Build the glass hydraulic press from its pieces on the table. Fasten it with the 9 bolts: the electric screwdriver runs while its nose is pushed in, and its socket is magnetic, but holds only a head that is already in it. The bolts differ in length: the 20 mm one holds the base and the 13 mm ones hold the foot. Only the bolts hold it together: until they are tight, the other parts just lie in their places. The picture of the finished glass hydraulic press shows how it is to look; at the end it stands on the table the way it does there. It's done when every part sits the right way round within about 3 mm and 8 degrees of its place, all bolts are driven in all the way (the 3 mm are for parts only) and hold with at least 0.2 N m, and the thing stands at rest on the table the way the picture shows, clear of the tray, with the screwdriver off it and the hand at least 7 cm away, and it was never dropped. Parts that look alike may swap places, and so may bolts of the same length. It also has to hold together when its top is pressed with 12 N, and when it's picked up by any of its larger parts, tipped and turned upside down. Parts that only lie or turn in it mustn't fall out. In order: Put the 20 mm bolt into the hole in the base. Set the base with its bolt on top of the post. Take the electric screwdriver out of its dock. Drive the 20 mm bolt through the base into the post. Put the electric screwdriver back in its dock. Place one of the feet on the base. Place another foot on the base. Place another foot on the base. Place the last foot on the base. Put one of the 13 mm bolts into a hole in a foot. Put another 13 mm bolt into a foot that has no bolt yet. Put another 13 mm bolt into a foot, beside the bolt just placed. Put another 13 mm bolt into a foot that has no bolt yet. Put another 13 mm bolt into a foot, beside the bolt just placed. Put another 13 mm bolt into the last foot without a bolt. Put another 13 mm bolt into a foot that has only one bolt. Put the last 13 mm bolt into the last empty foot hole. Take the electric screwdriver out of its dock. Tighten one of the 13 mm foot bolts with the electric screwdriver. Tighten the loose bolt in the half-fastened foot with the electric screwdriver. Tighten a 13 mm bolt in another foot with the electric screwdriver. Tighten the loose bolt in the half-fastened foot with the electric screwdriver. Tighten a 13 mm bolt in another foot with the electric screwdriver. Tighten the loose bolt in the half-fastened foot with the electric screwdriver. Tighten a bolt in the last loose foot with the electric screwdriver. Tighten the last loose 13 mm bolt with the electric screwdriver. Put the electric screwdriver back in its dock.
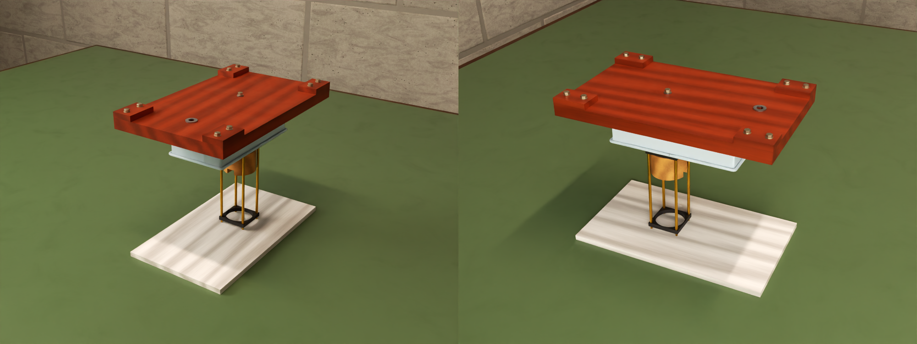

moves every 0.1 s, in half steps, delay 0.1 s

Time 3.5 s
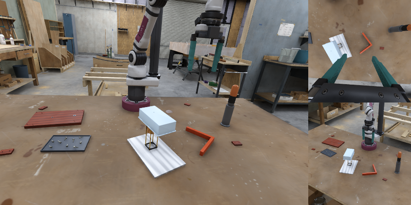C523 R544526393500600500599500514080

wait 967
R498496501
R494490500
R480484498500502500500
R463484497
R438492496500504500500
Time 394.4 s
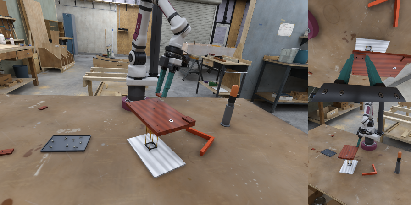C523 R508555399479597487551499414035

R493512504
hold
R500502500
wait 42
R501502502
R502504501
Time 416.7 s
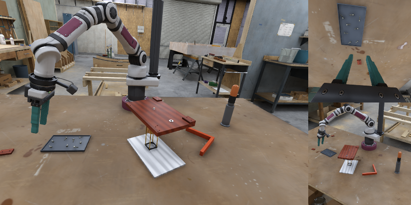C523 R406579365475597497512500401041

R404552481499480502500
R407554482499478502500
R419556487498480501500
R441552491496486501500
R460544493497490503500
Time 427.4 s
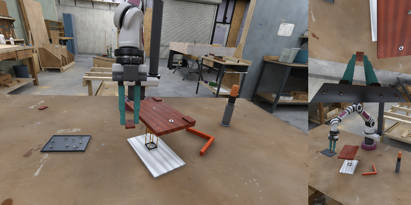C523 R489554340507597475596501529023

R570510518501470498500
R548516513501480498500
R525516507501490498500
R509512503500496500500
R500506500500498500500
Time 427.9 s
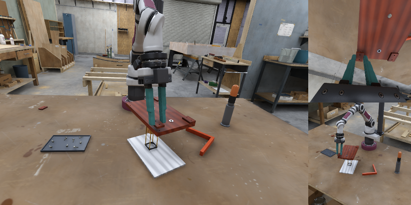C523 R505556345513597478587500550023

hold
R500500500
hold
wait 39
R500502500
R500504500498500501500
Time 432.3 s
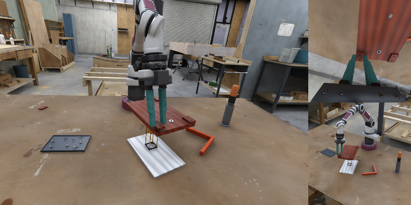C523 R505557345513597478586500551023

R500504500
R500504500498500501500
R500504500
hold
hold
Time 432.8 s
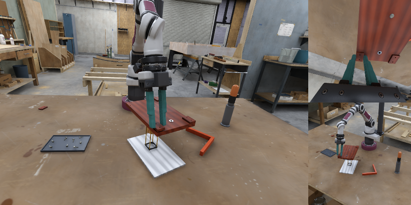C523 R505558345513596477586501551023

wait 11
R500502500
R500504500
R500506500
R498506501
R498506501
R500508500
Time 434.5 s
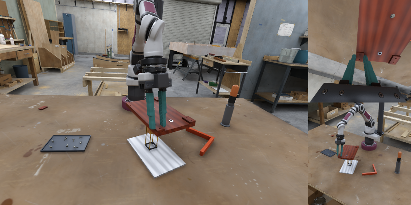C523 R505559345513596477586501551023

R500510500
R500508500
R500506500
hold
hold
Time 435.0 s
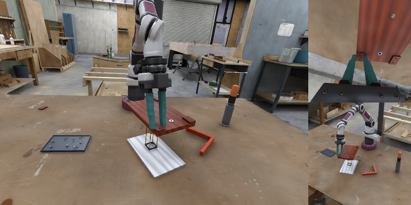C523 R505559345513596476586501551023

hold
hold
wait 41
R500504500
R500502500500500500515
hold
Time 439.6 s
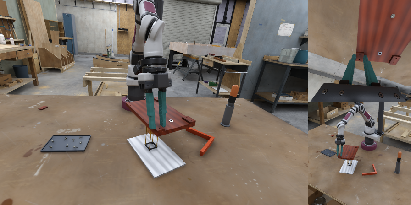C523 R505559345513596476586501551023

hold
hold
hold
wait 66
R498496501
R496492501
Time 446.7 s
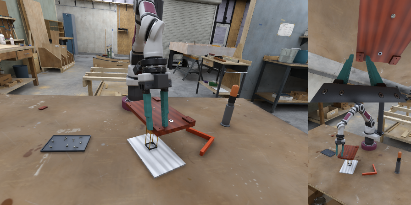C523 R505559345513596476586501551038

R487484504500502500500
R474476510500504500500
R449478518501508502500
R424484525502510501504
R407492530502512501500
